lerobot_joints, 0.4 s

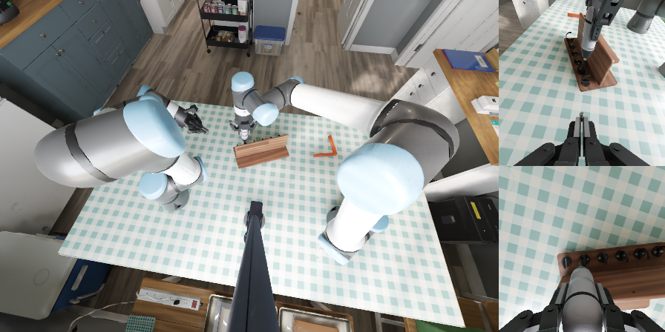R joints 46 20 93 113 91 29, 393 107 174, 2 1 -100, 29 -96 0, 35. L joints -36 -15 136 90 55 54, 389 320 151, -1 -72 -69, -98 -12 14, 2. Camera -100 9 842, 42 6 -91, 15 -99 0
{"right_j1.pos": 45.6, "right_j2.pos": 19.9, "right_j3.pos": 92.7, "right_j4.pos": 113.3, "right_j5.pos": 91.0, "right_j6.pos": 28.6, "right_grip.pos": 42, "left_j1.pos": -35.6, "left_j2.pos": -14.8, "left_j3.pos": 136.2, "left_j4.pos": 89.7, "left_j5.pos": 54.7, "left_j6.pos": 54.5, "left_grip.pos": 2}

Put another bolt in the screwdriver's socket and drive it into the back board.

{"right_j1.pos": 45.7, "right_j2.pos": 20.1, "right_j3.pos": 92.9, "right_j4.pos": 113.6, "right_j5.pos": 91.2, "right_j6.pos": 28.7, "right_grip.pos": 31, "left_j1.pos": -28.6, "left_j2.pos": -18.9, "left_j3.pos": 143.5, "left_j4.pos": 86.3, "left_j5.pos": 41.3, "left_j6.pos": 48.0, "left_grip.pos": 0}
